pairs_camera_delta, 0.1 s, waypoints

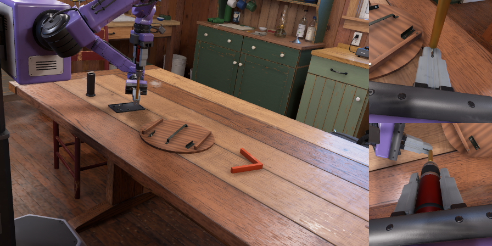R -183 -249 1507, -12 91 39, 66 36 -65, 31. L -206 -95 1585, 11 67 -73, -98 -5 -19, 2. Base. Camera 639, 12 -92 -38

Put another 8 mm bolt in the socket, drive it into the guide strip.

R: position x=+0 y=+0 z=+0 rotation rx=-0.3 ry=-1.4 rz=-0.9 grip=-31 | L: position x=+1 y=-1 z=+0 rotation rx=+0.3 ry=+0.8 rz=-0.3 grip=+1 | base forward=+0 left=+0 turn_left=+0.0
